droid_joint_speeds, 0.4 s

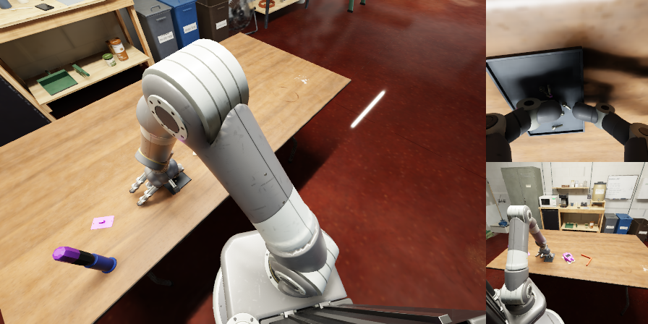R joints -44 30 0 117 -14 17 -70, 473 379 12, 25 18 -95, -48 88 4, 12, tips 0 -19 158, 30 125 156, 0 17 160, -30 124 157. Torso joints 642. Base. Camera 10 143 740, 56 -11 -82, -19 -98 0

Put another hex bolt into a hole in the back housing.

[0.00, 0.01, 0.00, -0.01, 0.00, 0.00, 0.00, 0.92, 0.000, 0.000, 0.000, 0.000, 0.000, 0.000, 0.000, 0.000, 0.000, 0.000, 0.000, 0.000, 0.000, 0.000, 0.000, 0.000]
